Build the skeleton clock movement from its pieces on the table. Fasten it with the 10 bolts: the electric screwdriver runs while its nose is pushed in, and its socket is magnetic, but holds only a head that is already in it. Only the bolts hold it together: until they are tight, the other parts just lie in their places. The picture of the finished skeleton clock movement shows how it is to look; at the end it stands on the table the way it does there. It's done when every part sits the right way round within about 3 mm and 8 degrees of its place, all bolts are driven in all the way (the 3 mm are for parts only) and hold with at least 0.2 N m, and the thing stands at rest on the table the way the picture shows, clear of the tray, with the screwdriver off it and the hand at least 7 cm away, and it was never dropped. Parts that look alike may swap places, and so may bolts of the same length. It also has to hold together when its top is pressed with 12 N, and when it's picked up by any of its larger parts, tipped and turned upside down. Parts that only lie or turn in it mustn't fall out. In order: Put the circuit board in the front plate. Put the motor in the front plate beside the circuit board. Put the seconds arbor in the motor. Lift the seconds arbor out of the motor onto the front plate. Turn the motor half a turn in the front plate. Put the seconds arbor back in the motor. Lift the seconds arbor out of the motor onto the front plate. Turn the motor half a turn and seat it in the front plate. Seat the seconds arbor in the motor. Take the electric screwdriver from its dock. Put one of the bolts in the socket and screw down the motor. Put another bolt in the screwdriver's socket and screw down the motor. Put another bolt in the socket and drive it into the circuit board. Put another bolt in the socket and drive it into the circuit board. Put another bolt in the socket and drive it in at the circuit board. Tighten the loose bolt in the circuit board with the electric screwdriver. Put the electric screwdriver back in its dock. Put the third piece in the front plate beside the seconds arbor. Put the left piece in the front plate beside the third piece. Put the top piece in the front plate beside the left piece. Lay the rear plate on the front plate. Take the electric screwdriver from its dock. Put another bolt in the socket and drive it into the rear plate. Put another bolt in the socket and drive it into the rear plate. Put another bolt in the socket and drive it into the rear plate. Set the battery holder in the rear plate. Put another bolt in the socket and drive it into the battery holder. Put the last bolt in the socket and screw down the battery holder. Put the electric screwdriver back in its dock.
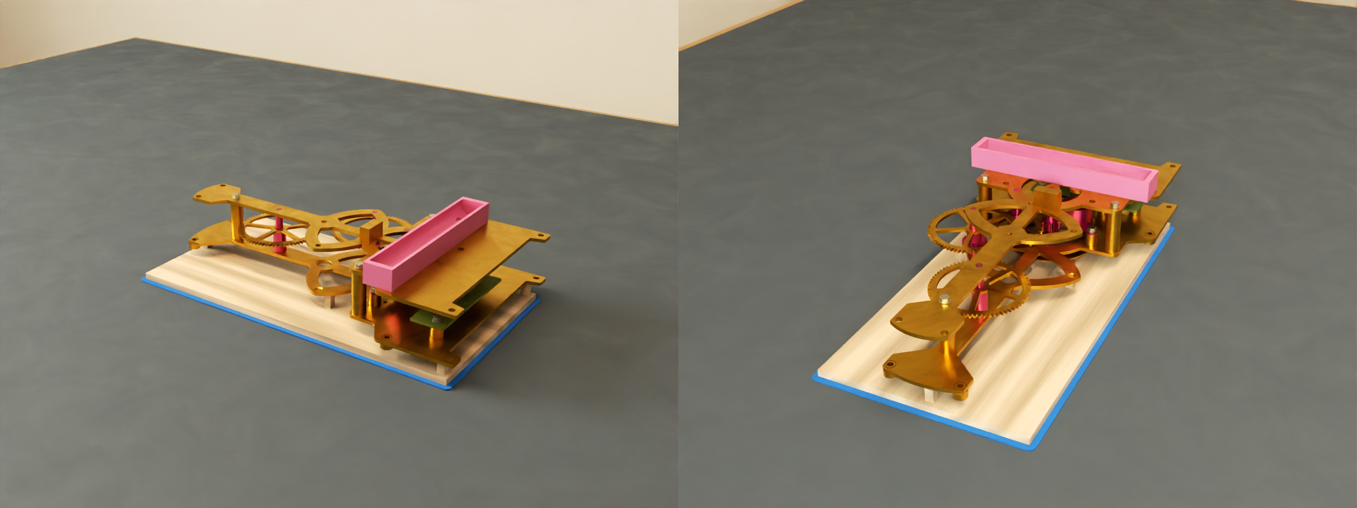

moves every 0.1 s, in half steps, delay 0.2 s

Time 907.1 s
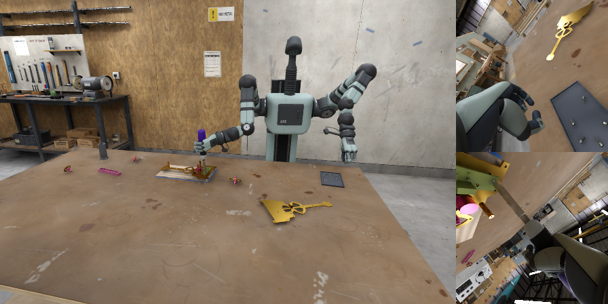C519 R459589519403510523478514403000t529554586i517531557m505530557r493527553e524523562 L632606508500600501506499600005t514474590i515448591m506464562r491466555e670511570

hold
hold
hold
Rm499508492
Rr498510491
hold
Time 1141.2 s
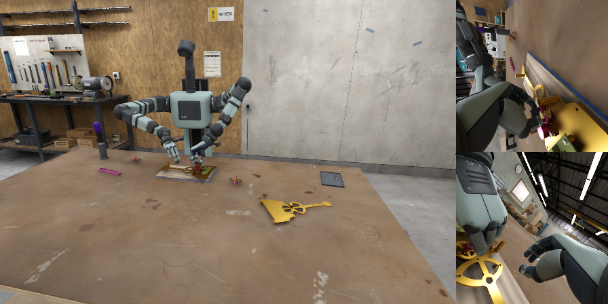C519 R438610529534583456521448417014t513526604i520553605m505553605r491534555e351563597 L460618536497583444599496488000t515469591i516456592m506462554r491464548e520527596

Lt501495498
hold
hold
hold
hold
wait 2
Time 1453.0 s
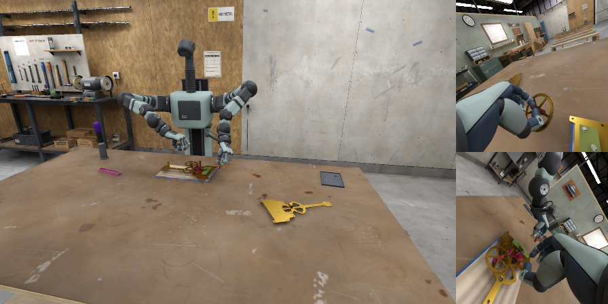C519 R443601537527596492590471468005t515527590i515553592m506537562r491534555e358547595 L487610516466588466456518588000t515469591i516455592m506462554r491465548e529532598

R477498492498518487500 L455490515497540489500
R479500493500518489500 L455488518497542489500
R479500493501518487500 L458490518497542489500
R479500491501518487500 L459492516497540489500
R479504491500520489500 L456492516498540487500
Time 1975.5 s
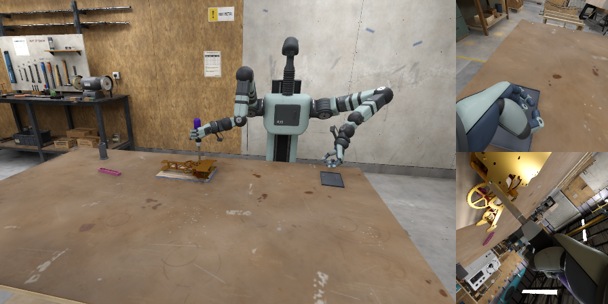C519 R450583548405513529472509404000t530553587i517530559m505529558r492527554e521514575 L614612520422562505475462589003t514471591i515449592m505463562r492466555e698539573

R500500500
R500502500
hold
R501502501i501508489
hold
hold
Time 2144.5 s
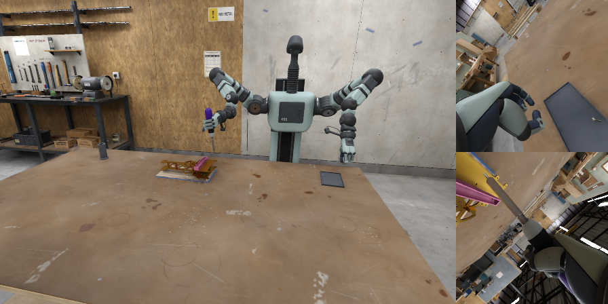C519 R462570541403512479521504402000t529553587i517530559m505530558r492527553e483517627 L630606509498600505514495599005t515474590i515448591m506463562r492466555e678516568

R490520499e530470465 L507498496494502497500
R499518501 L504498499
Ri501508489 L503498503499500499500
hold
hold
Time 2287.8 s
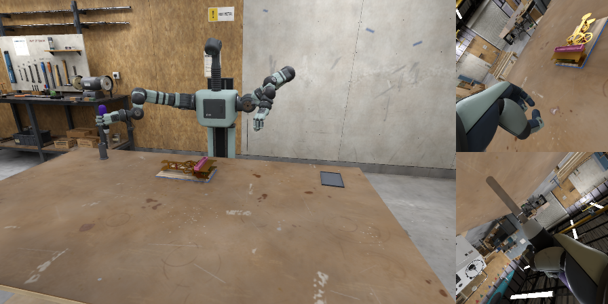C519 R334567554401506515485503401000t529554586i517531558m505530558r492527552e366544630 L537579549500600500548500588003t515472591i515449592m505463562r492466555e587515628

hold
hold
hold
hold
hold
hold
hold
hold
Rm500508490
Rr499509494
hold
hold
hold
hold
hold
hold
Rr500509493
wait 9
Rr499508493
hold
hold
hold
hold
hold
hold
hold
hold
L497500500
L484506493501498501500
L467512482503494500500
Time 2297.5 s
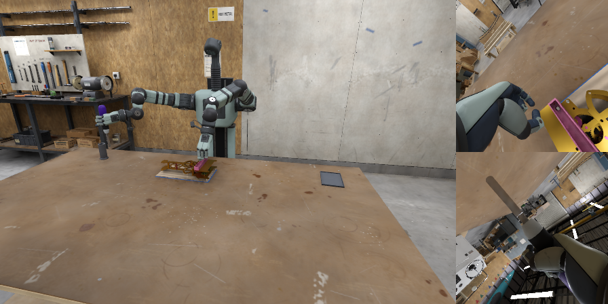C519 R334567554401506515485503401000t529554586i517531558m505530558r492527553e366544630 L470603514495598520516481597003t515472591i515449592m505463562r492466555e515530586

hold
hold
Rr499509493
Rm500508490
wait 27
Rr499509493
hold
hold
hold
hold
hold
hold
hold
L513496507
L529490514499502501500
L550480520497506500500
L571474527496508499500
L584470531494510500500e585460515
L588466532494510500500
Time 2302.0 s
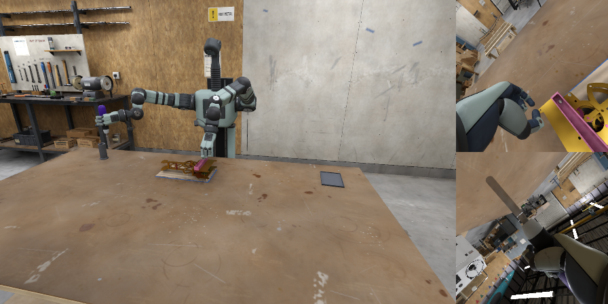C519 R334567553401506515485503401000t529554586i517531558m505530558r492527553e366544630 L477600517495598519519482597003t515472591i515449592m505463562r492466555e526523588

L588464535494510500500
L587466539494510500500
L587466539496510499500
L590466536496510499500
L590466534496510499500
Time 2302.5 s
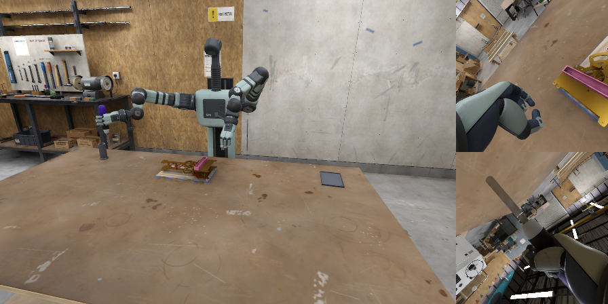C519 R334567554401506515485503401000t529554586i517531558m505530558r492527553e366544630 L503590526497599513529488595003t515472591i515449592m505463562r492466555e550512598

L591464532493510499500
L591464532493510499500e573500554
L590466534496510499500
L591468535496510499500
Ri502507489 L593466534496510499500
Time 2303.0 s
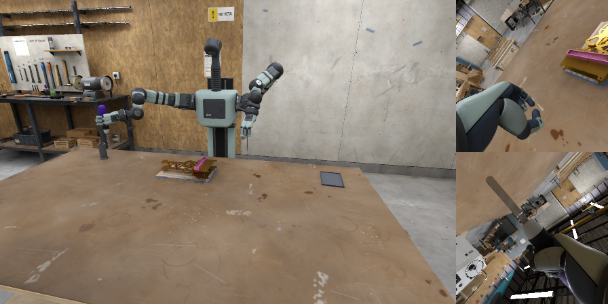C519 R334567554401506515485503401000t529554586i517531558m505530558r492527553e366544630 L527581534499600508537493592003t515472591i515449592m505463562r492466555e571510612

L595468533496510499500
L594470535494510500500
L580472532494508500500e559542540
L564474528496506499500e560566519
L550480523497506497500e544560506
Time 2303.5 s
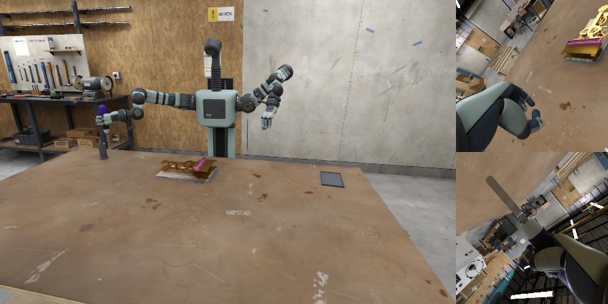C519 R334567554401506515485503401000t529554586i517531558m505530558r492527553e366544630 L551573542500600502546498589003t515472591i515449592m505463562r492466555e588516628

L536486518e526540502
Ri501507489 L520488511
L507494507500500500500
hold
hold
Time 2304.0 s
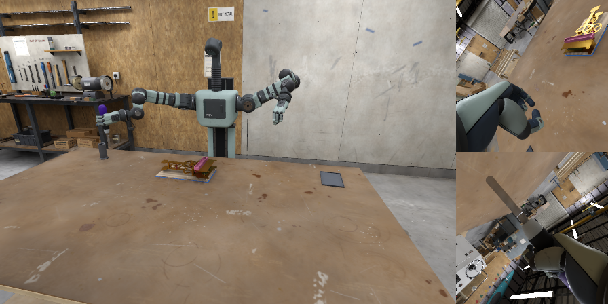C519 R334567554401506515485503401000t529554586i517531558m505530558r492527553e366544630 L560570546501600501548499588003t515472591i515449592m505463562r492466555e595526630

hold
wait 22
Re511478491
Re521460487
Rr500509494e525456485
Re528456485
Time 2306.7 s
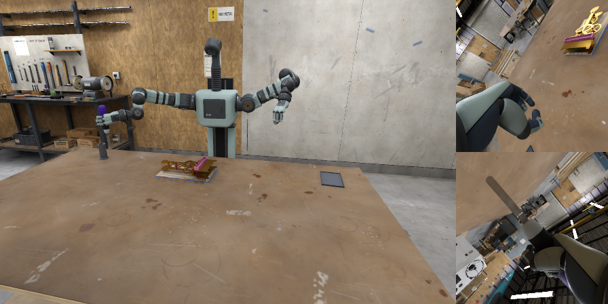C519 R334567554401506515485503401000t529554586i517531558m505530558r492527553e368539629 L560570546501600501548499588003t515472591i515449592m505463562r492466555e595526630

Re531456485
Re534458485
Rr499509493e538458484
Re542460482
R503498503e545462482
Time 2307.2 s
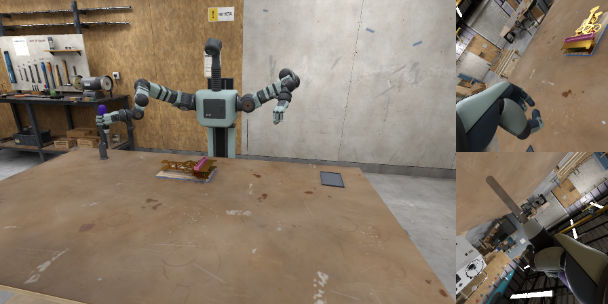C519 R334567554401505515485503401000t529554586i517531558m505530558r493528553e376528626 L560570546500600501548499588003t515472591i515449592m505463562r492466555e595526630

Re549464481
Re552466478
Re556470476
Re559474476
Re562480476
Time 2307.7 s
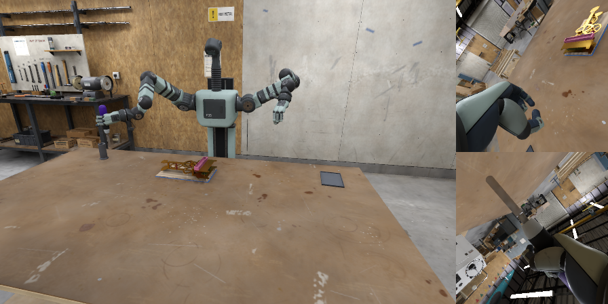C519 R334567554401505515485503401000t529554586i517531558m505530558r492528553e389518620 L560570546500600501548499588003t515472591i515449592m505463562r492466555e595526630

R500496503e563484478
Re565490476
Re566496475
R500498506e565502476
R492500520500498497500e544496489
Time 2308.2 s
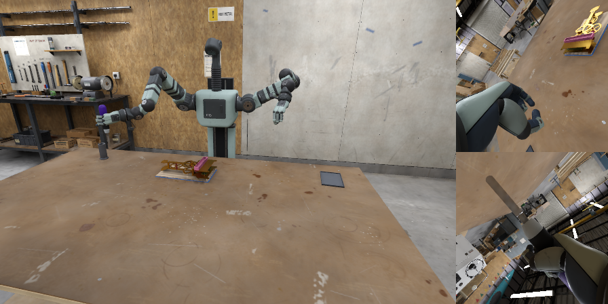C519 R334567554401505515485503401000t529554586i517531558m505530558r492528553e407514614 L560570546500600501548499588003t515472591i515449592m505463562r492466555e595526630

R482500539500494497500i501507489r499508493
R469500564499490499500
R461502581500486500500
R456506589501484499500
R459508591501484499500
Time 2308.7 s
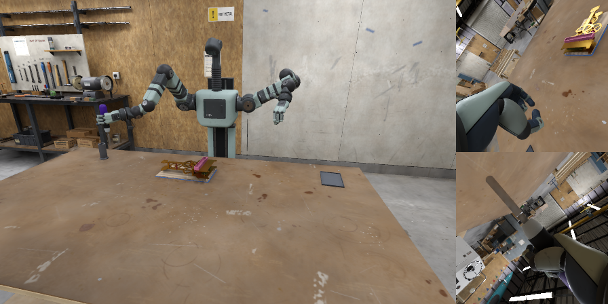C519 R330567563401506510490503401000t529554586i517531558m505530558r492528553e408508618 L560570546500600501548499588003t515472591i515449592m505463562r492466555e595526630

R461508584500486497500
R466506573500488497500
R469506564500488497500m501508491
R474504561499490499500
R476502557499490499500e480520486
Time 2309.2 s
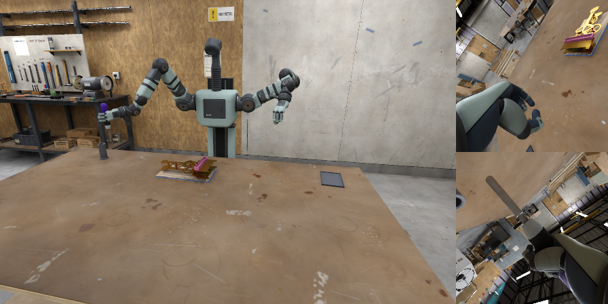C519 R319570586400506496505504400000t529554586i517531558m505530558r492528552e402503628 L560570546500600501548499588003t515472591i515449592m505463562r492466555e595526630

R481500546500490500500e463520498
R485500536
R489500523499496499500
hold
hold
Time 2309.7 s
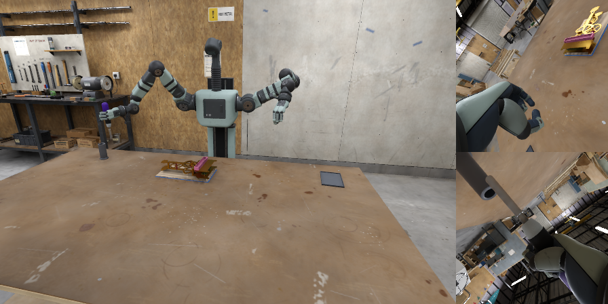C519 R314571597401506489511504401000t529554586i517531558m505530558r492528552e396508626 L560570546500600501548499588003t515472591i515449592m505463562r492466555e595526630

hold
R501498504m500507491
hold
hold
R501500501501500499500
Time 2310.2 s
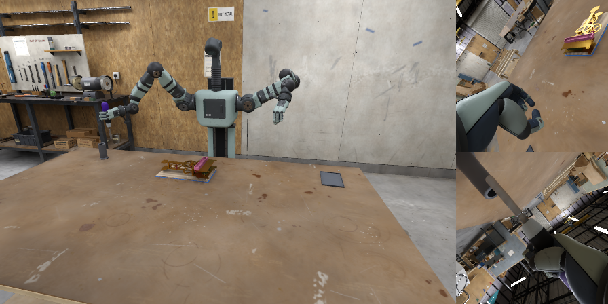C519 R314571597401506489511504401000t529554586i517531558m505530558r492528552e395508626 L560570546500600501548499588003t515472591i515449592m505463562r492466555e595526630

hold
Rm500507491
R500496503
hold
hold
Rm499507491
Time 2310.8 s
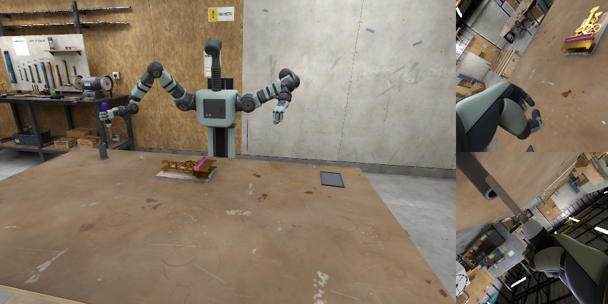C519 R314571597401506489511504401000t529554586i517531558m505530558r492528552e396508626 L560570546500600501548499588003t515472591i515449592m505463562r492466555e595526630

hold
hold
hold
hold
Rm501507491
hold
Rr500509493
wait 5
R497498500
R491498492
R480498481
R471498469r499509493e486502509
R467504465
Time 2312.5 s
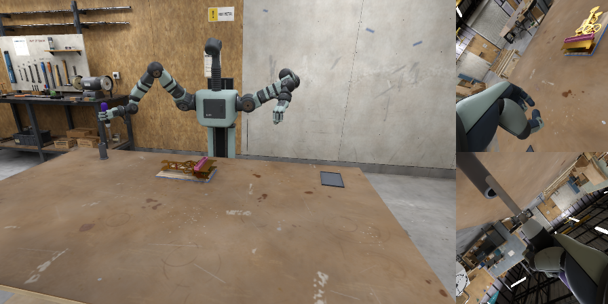C519 R312571594401506489511504401000t529554586i517531558m505530558r493528552e395508626 L560570546500600501548499588003t515472591i515449592m505463562r492466555e595526630

R472520468
R483538478
R493550490
R500558500e470538488
R500564506500500500500
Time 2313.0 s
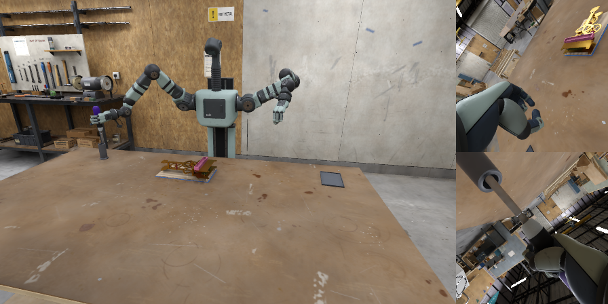C519 R306577587401506489511504401000t529554586i516531558m505530558r492528552e389513625 L560570546500600501548499588003t515472591i515449592m505463562r492466555e595526630

R499546504
R501530501
R503520503
hold
hold
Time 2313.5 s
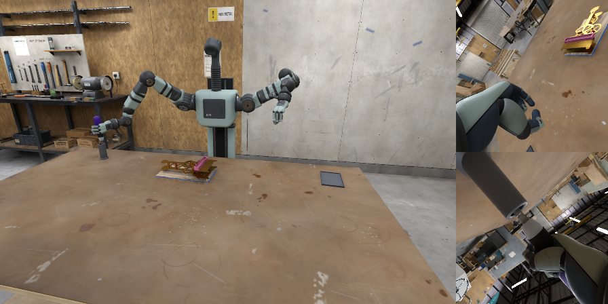C519 R305590587401506489511504401000t529554586i517531558m505530558r492528552e384521622 L560570546500600501548499588003t515472591i515449592m505463562r492466555e595526630

hold
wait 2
R501500501
R501504501i502508490r499509494
R501508501m500508491
R500508503
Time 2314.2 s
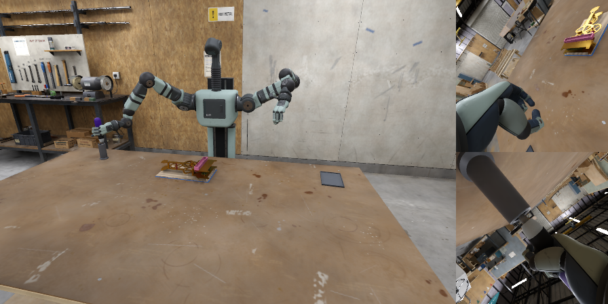C519 R305591587401506489511504401000t529554586i517531558m505530558r492528553e383522622 L560570546500600501548499588003t515472591i515449592m505463562r492466555e595526630

R499508501
R500510500
R500510500
R501510501i501507489
R500498503r499508493
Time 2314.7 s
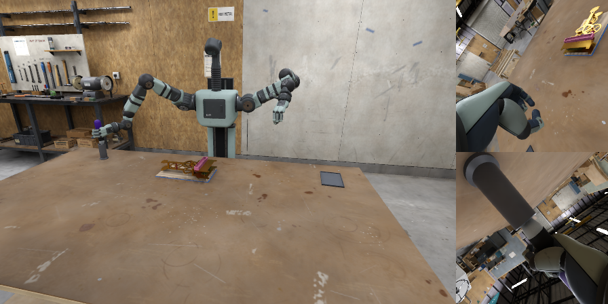C519 R305593586401506489511504401000t529554586i517531558m505530558r492528553e382524622 L560570546500600501548499588003t515472591i515449592m505463562r492466555e595526630

Rm500507490
hold
hold
hold
R501498501
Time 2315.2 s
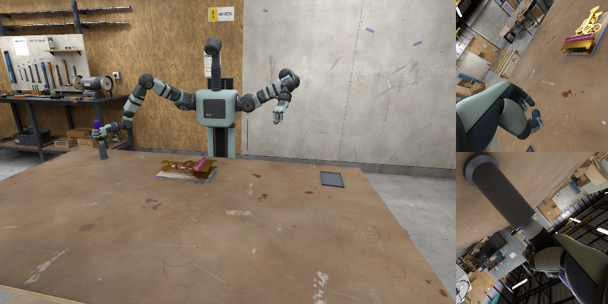C519 R305593586401506489511504401000t529554586i517531558m504530558r492528553e382524622 L560570546500600501548499588003t515472591i515449592m505463562r492466555e595526630

R501498499
R500500497r500508493
R501500499
R506498503
hold
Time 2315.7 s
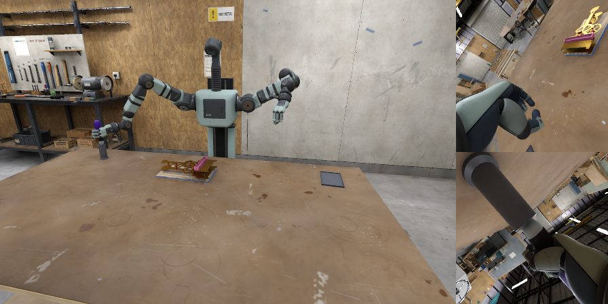C519 R305594586401506489511504401000t529554586i517531558m504530557r492528552e382524622 L560570546500600501548499588003t515472591i515449592m505463562r492466555e595526630

R504498507
R503500508
R503502508
R500502508
R499502507
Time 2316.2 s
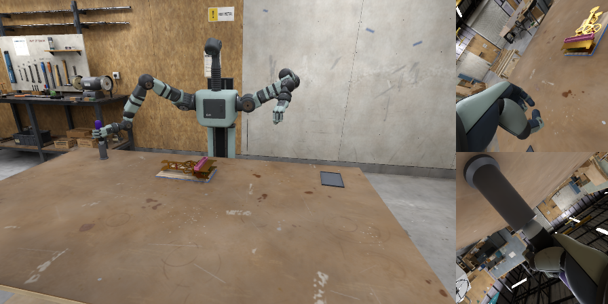C519 R305594586401505489511503401000t529554586i517531558m504530557r492528552e382524621 L560570546500600501548499588003t515472591i515449592m505463562r492466555e595526630

R497500506
R497500506
R496500504
R496500501
R499500499
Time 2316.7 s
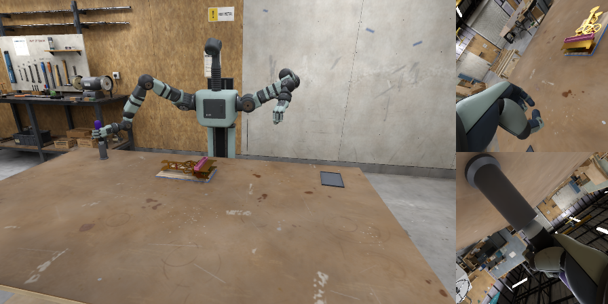C519 R305594587401506489511503401000t529554586i517531558m504530557r492528552e382525622 L560570546500600501548499588003t515472591i515449592m505463562r492466555e595526630

R501500499
R503500500
R506500500r499509494
R504500501
R503500506
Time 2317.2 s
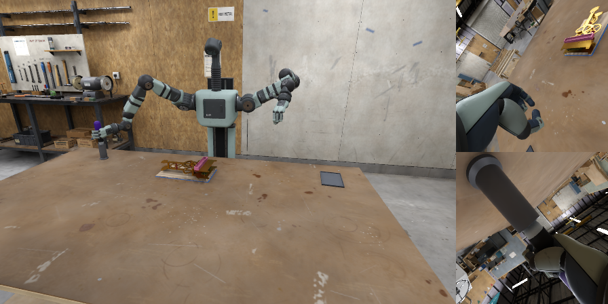C519 R305595586401506489511504401000t529554586i517531558m504530557r492528552e381525622 L560570546500600501548499588003t515472591i515449592m505463562r492466555e595526630

R502502507m501508491
hold
hold
hold
hold
hold
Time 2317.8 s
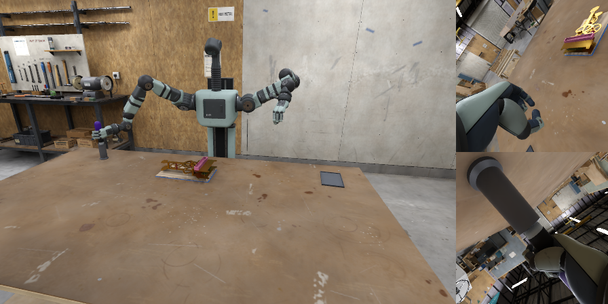C519 R305595586401506489511504401000t529554586i517531558m505530558r492528553e381526621 L560570546500600501548499588003t515472591i515449592m505463562r492466555e595526630

R503502506500500500500i500502497m500501498r500501499
Rt499497503i500499505m500501500
R501500504t498484513i501504528m499502514r500500506
Rt493459519i502527544m499524538r499510532
Rt489451514i501551539m499548543r497539547
Rt487460506i500554518m499554529r499556538
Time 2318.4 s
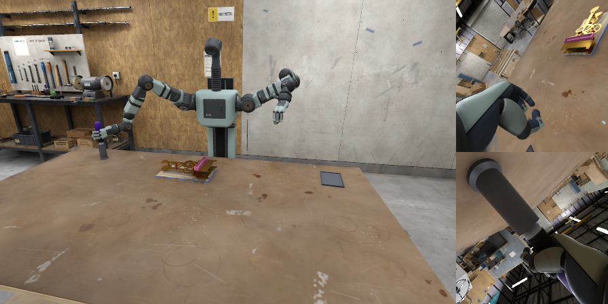C519 R305596586401506490511503401000t529536600i517534587m504533577r490526565e381526622 L560570546500600501548499588003t515472591i515449592m505463562r492466555e595526630

Rt490472498i500531501m499532509r500548516
Rt493485497m500515500r498524501
Ri500505499m500508499r499512498
Rr499508499
R516498504
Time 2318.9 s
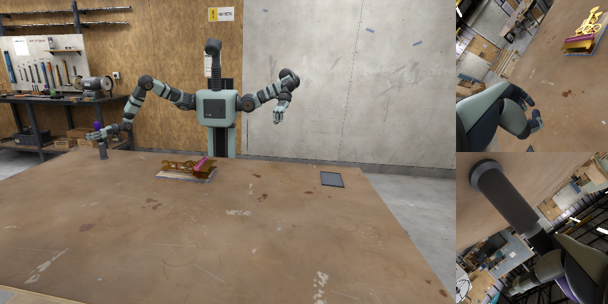C519 R305596587401506489511504401081t513491604i517587605m503586606r490585603e381526621 L560570546500600501548499588003t515472591i515449592m505463562r492466555e595526630

R535496506t500499500
R558494509
R578492511
R579492510
R565494507
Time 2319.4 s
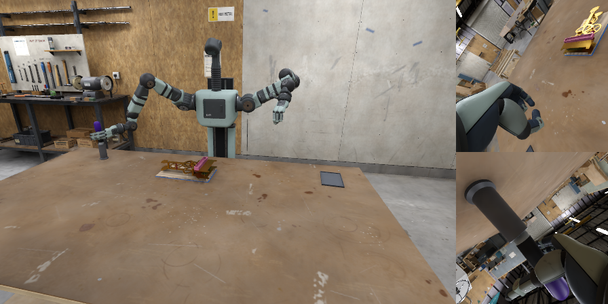C519 R317595588401506489511504401081t513489603i517588605m503589605r489590603e386521620 L560570546500600501548499588003t515472591i515449592m505463562r492466555e595526630

R548496508
R534498508
R520498505
R509500503500498500500
hold
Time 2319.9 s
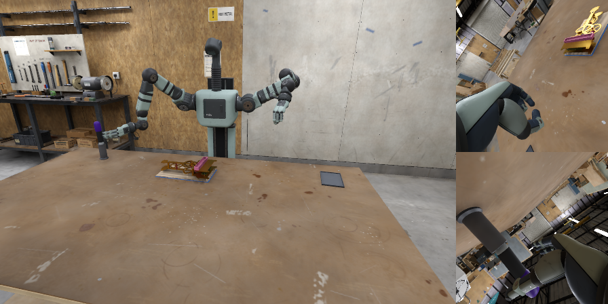C519 R329594589401506489511504401081t513489603i517588605m503589605r489590603e387516624 L560570546500600501548499588003t515472591i515449592m505463562r492466555e595526630

hold
hold
hold
hold
hold
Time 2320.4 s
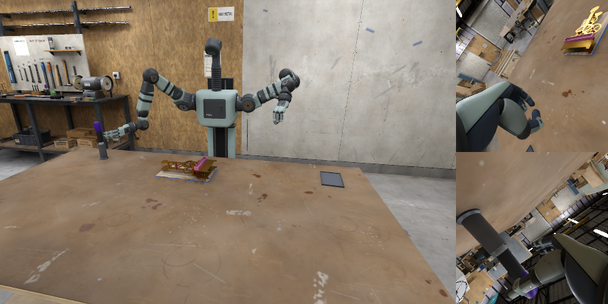C519 R330594589401506488512504401081t513489603i517588605m503589605r489590603e389517622 L560570546500600501548499588003t515472591i515449592m505463562r492466555e595526630

hold
hold
hold
hold
hold
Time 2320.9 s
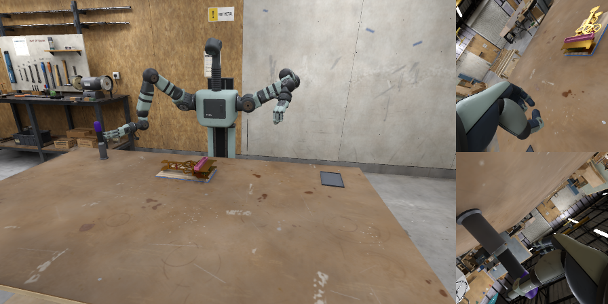C519 R330594589401506488512504401081t513489603i517588605m503589605r489590603e389517622 L560570546500600501548499588003t515472591i515449592m505463562r492466555e595526630

done
